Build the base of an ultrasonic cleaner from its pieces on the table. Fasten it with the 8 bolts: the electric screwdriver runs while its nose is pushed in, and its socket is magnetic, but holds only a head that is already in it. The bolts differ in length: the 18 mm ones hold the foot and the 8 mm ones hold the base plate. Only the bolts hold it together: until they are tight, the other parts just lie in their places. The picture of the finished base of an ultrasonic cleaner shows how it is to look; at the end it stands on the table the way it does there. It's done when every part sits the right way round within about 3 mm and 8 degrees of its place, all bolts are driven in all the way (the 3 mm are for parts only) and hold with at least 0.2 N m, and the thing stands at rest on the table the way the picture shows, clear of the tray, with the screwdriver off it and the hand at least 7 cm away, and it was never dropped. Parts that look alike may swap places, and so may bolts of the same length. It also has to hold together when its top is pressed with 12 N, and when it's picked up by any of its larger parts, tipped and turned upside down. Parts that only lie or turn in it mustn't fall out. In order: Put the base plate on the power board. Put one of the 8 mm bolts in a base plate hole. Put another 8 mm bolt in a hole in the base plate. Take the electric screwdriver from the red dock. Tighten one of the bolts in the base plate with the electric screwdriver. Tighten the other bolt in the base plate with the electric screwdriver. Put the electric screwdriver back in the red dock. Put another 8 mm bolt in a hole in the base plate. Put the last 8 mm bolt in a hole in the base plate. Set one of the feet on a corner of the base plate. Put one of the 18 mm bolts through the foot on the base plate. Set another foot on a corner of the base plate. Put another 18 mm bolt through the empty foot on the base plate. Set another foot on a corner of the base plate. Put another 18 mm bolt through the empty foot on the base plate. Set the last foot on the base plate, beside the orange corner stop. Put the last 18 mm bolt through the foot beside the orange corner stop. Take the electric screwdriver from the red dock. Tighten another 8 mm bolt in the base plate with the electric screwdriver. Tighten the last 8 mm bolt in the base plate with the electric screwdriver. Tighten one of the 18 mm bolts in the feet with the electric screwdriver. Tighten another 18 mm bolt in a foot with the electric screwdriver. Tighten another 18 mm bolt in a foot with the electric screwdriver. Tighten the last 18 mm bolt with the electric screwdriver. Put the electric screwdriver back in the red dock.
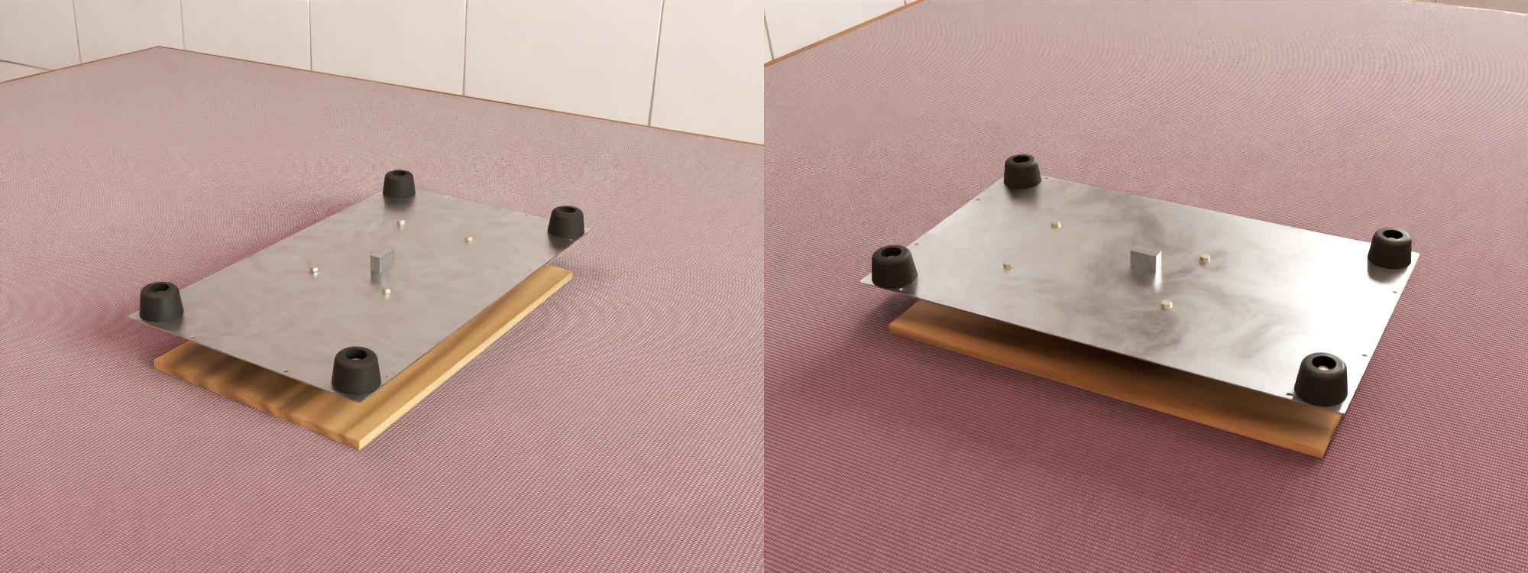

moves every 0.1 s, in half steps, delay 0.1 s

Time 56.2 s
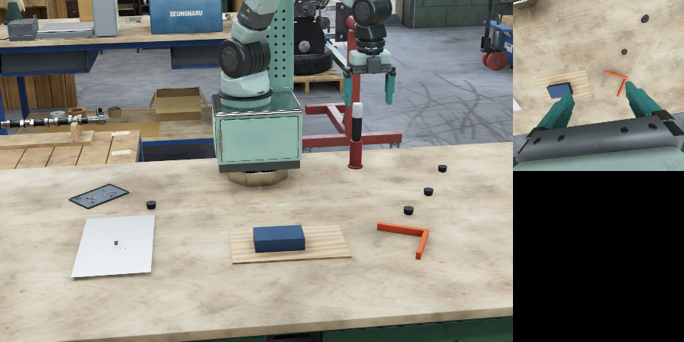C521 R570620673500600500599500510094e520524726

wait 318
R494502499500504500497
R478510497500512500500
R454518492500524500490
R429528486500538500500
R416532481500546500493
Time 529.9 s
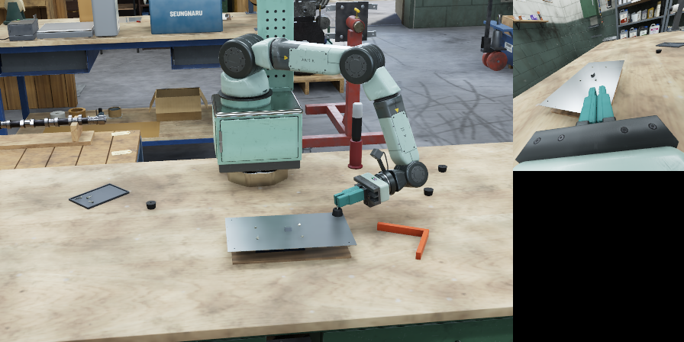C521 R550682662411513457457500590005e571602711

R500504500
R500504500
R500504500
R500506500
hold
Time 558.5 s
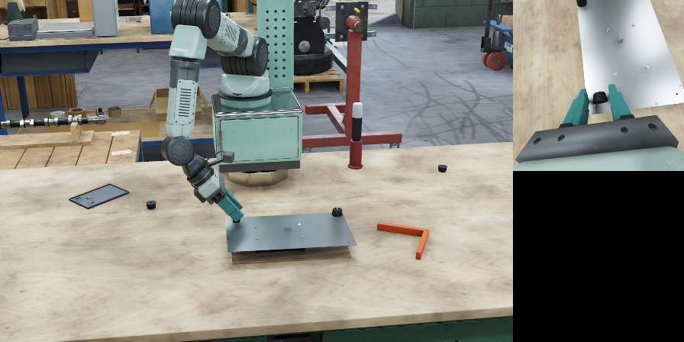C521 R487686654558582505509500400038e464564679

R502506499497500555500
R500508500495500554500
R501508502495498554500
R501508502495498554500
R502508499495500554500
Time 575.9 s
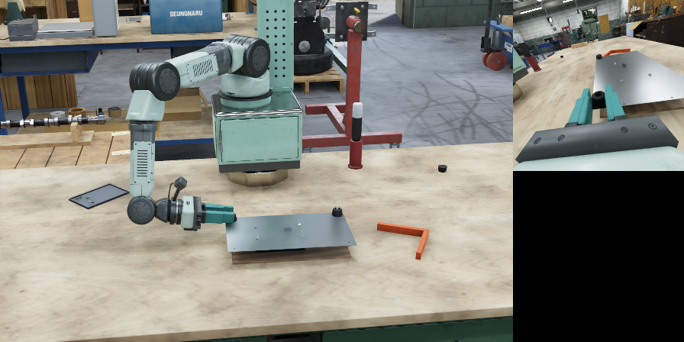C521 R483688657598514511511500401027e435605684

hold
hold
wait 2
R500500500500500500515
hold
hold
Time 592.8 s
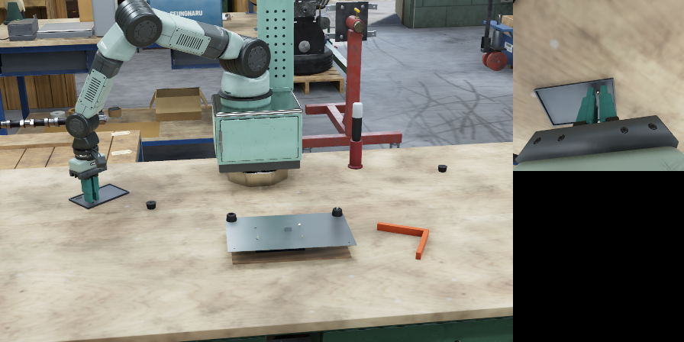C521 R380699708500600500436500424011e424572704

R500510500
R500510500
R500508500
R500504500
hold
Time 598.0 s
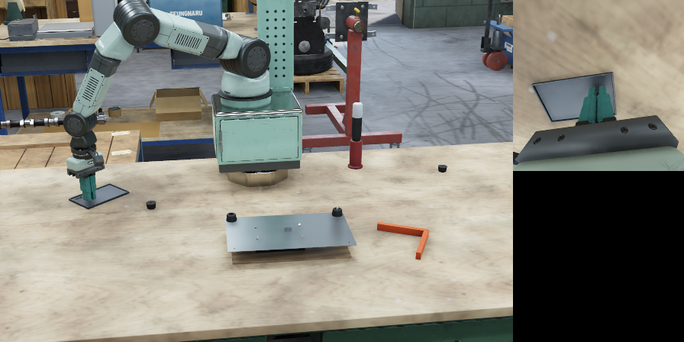C521 R377699710500600500435500424006e422572707

R498512501
R500504500500500500506
hold
hold
hold
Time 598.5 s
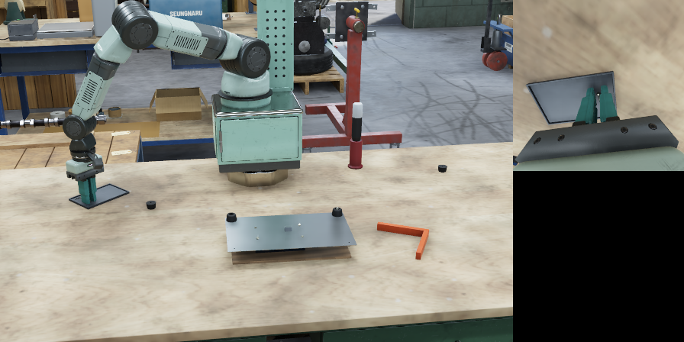C521 R377700710500600500435500424012e422573707

hold
R500494500
R502486499
R506488495
R513494490500500500512
R512500489
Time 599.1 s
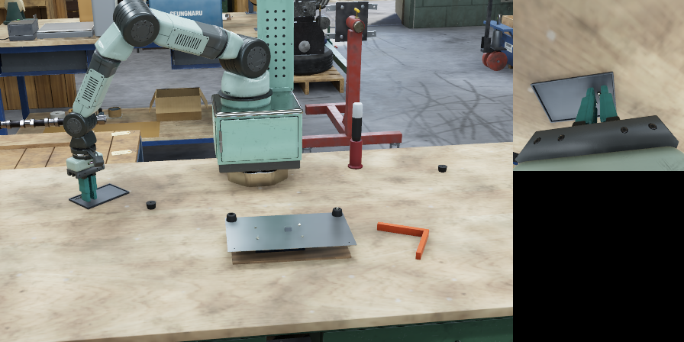C521 R378698709500600500435500424012e423571706

R508500491
R506500495
hold
hold
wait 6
Re494494512
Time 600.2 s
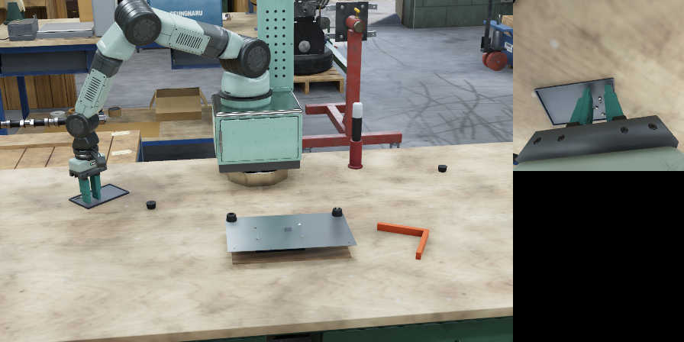C521 R379698708500600500435500424024e424571705

hold
hold
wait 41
R500500500500500500487
hold
R500502500
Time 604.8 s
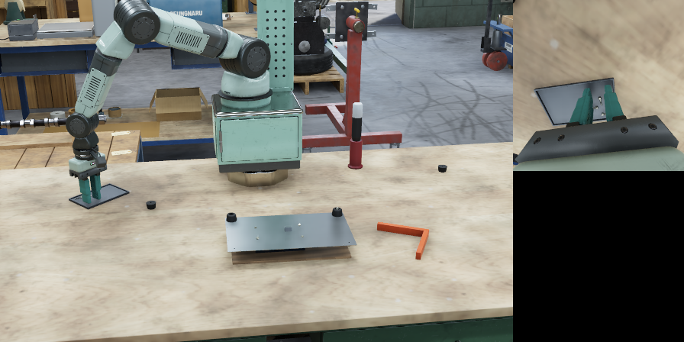C521 R379698708500600500435500424016e423570707

R500506500
R500508500
R500510500
R500508500
R500508500
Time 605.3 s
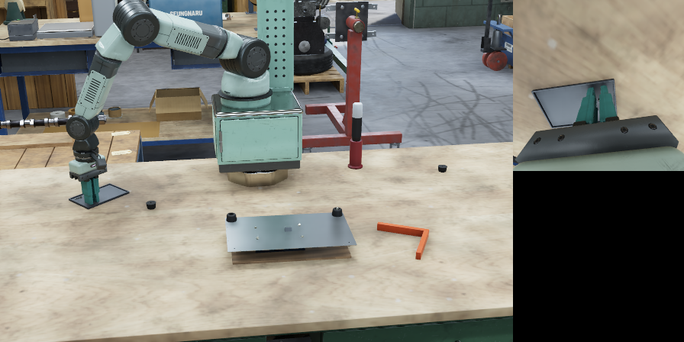C521 R379700708500600500435500424011e423572707

hold
R500502500
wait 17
R500500500
R500498500
hold
R500500500500500500497
R500500500
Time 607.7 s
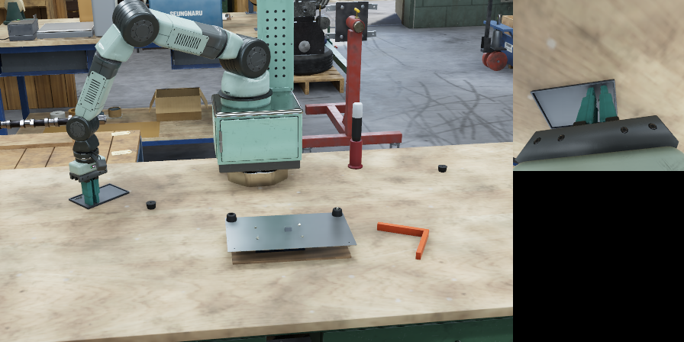C521 R379700708500600500435500424011e422572707

R500500500500500500497
hold
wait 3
R500500500500500500508
hold
hold
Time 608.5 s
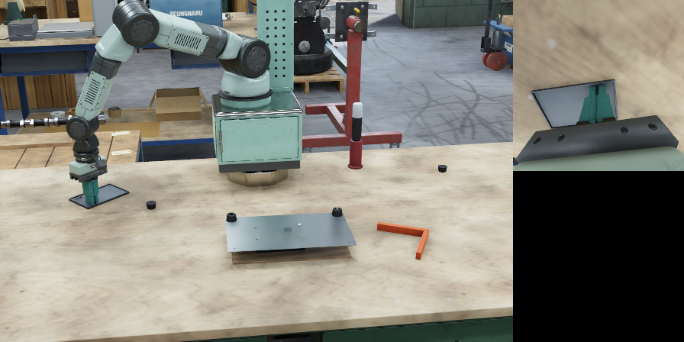C521 R379701708500600500435500424005e422572707

hold
R500500500500500500508
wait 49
R500496500500500500505
R502480499
R508462497499498498500
R527444490493494490500
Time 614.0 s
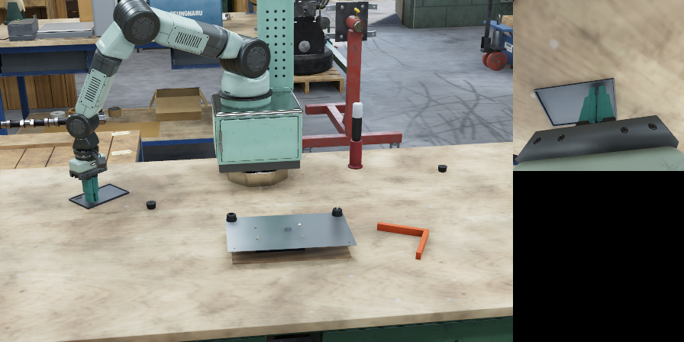C521 R380696708501600500436500423005e424568707

R550436480487488482500
R571438471483484478500
R585444466482482473500
R586454465483482470500
R588460464482482469500
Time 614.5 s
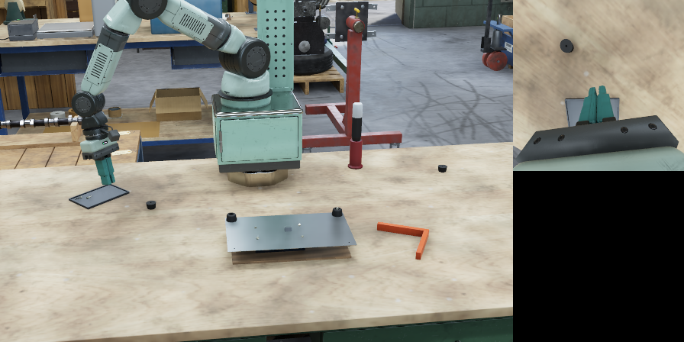C521 R399680700522597486448500415005e429554714

R586462455483482470500
R583464445486482471500
R576472438490484473500
R568478434490484473500
R563480427488484471500
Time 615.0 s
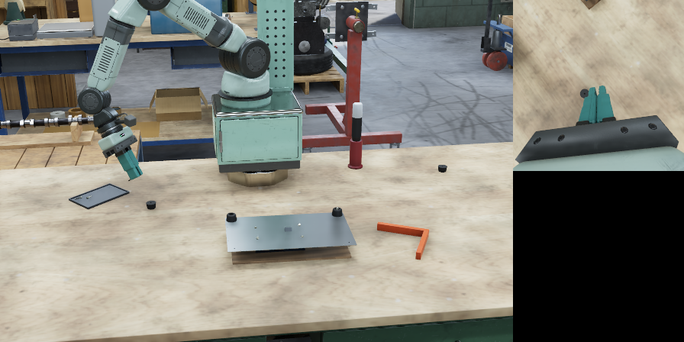C521 R421672684549585480462500407005e431552713

R560482427488484471500
R563484430490484470500
R570488437490482467500
R576490445491482464500
R580492450492480463500
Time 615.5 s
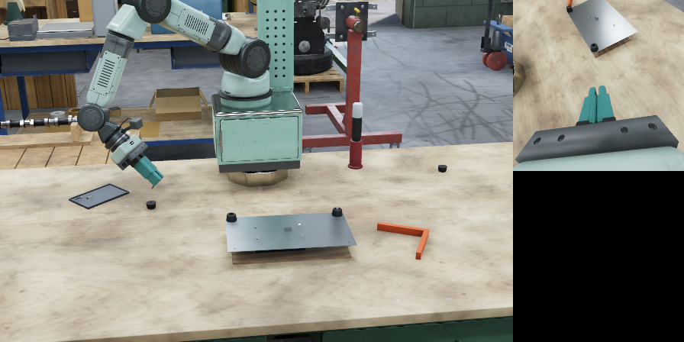C521 R437668667572567483477500403005e430559707

R583496457492480463500
R583500467494480462500
R583504480497480462500
R590510493498480461500
R585516513499482466500
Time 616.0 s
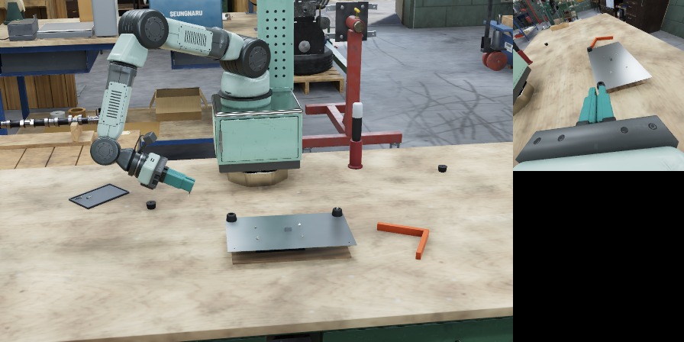C521 R461668658593537497496500400005e428575698

R579520528500482467500
R566526531500486473500
R545530526501490482500
R522530516501494492500
R508528507500498497500
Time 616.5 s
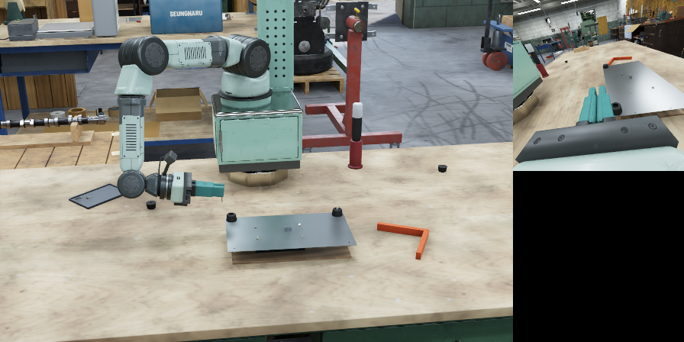C521 R478675665599513509510499400005e428593691

R500518500
hold
R500500500
hold
hold
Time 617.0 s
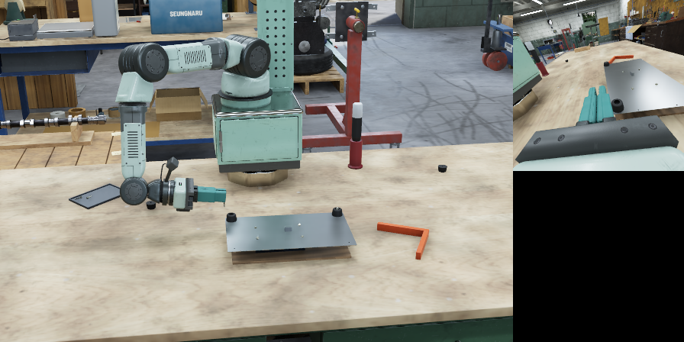C521 R478678665599513509509499400005e428595691

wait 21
R504500492
R517502472
R524504462
R522504469
R514504479
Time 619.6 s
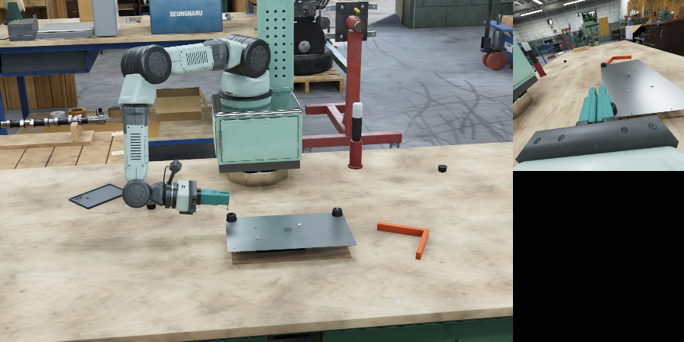C521 R482678659599513510510499400005e431597688

R507504490
R502506496
R500508500
R500508500
hold
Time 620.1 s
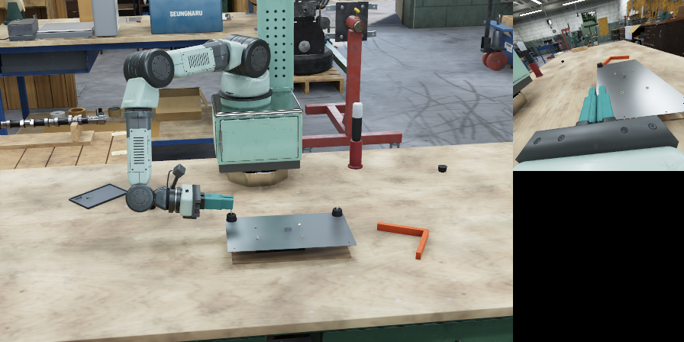C521 R483680657599513509509499400005e432599687

hold
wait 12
R500502500
R500504500
R500506500
hold
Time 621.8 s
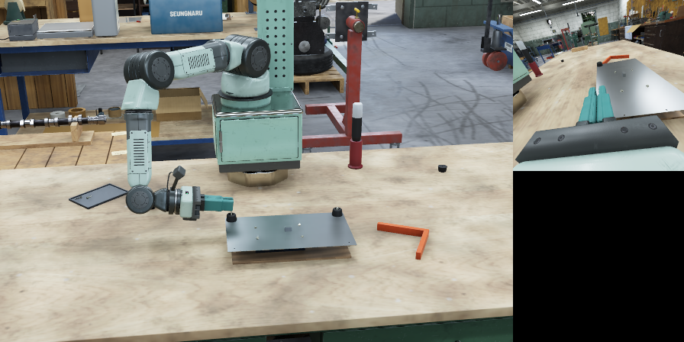C521 R483681657599513509509499400005e432599687

R500504500
hold
R500502500
R500502500
hold
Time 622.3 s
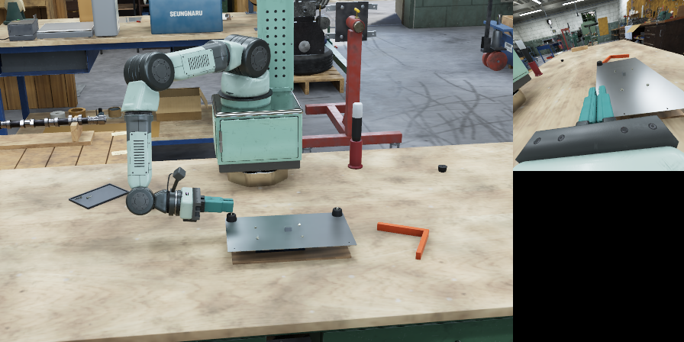C521 R483681657599513509509499400005e432600687

R500502500
hold
R500502500
hold
hold
hold
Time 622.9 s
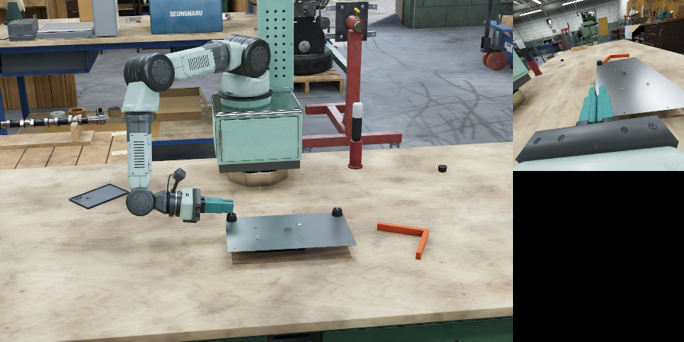C521 R483682657599513509509499400005e432601687

hold
hold
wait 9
R500502500
R500504500
R500506500
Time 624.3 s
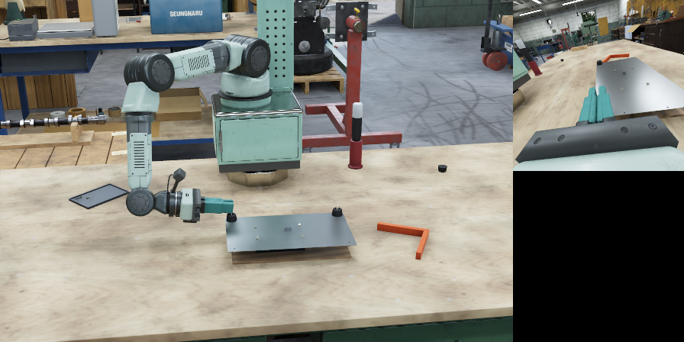C521 R483682657599513509509499400005e432601687

R500506500
R500504500
R500504500
hold
hold
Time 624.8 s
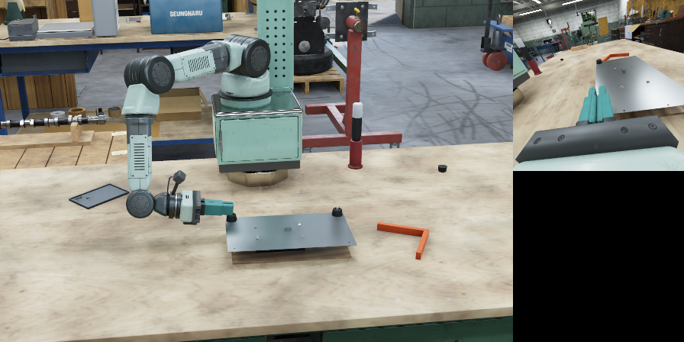C521 R483683657599513509509499400005e432602687

R500502500
hold
hold
hold
hold
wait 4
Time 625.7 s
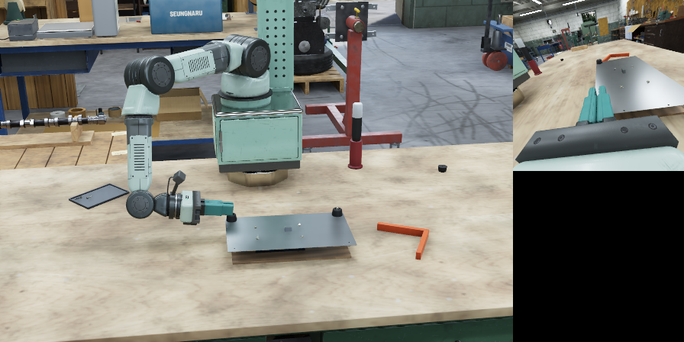C521 R483684657599512509510499400005e432603687

hold
hold
hold
hold
hold
hold
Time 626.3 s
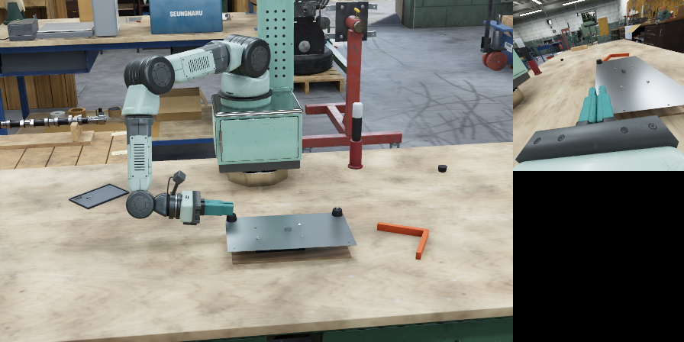C521 R483684657599512509510499400005e432603687

hold
hold
hold
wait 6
R500502500500500500519
hold
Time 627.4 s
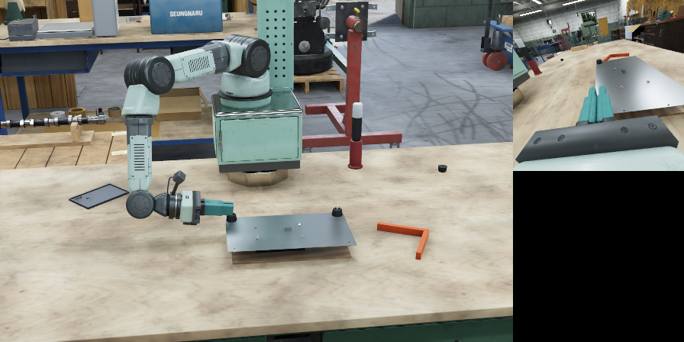C521 R483684657599512509510499400005e432603687

hold
hold
hold
hold
hold
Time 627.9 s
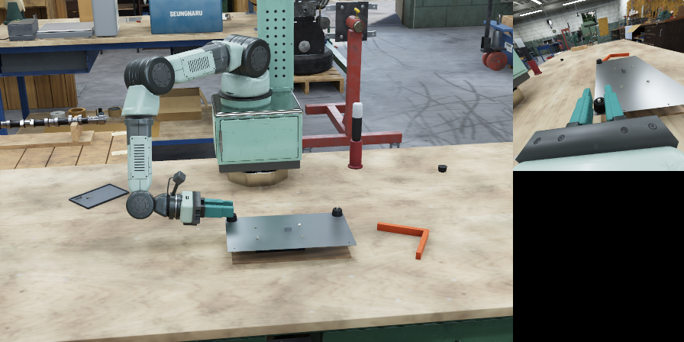C521 R483684657599512509510499400024e432603687

hold
hold
hold
hold
hold
